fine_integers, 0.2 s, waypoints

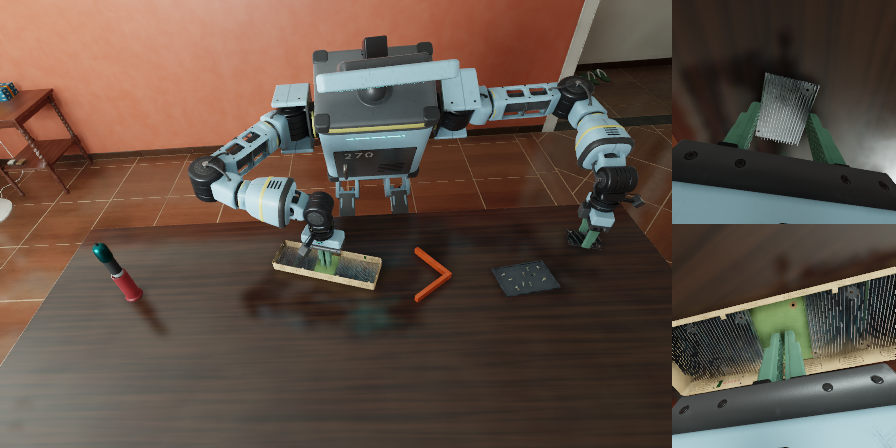R 430 -162 26, -1 0 -100, -30 -95 0, 5. L 372 599 22, 0 0 -100, 96 -29 0, 56. Base. Camera 1164 -58 887, -72 -6 -69, -1 100 -8
42964,-16206,2608,31018,-4775,-109,454,37235,59910,2172,25252,18680,-3,5627,0,0,0

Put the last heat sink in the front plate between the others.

42964,-16207,3009,31021,-4777,-109,727,37292,59829,3971,25252,18672,5,4523,-1,8,2
